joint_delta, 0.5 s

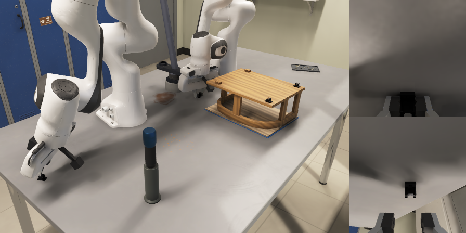R joints -32 22 -41 148 -46 14 -56, 153 -781 54, -36 -21 -91, 50 -87 0, 28. L joints 61 21 7 155 -35 5 -98, 147 -3 14, 0 0 -100, -37 -93 0, 15. Camera 939 -1093 620, -58 67 -47, 76 65 0

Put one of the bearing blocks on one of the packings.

R500500500500500500501500 L439475583481548553454486
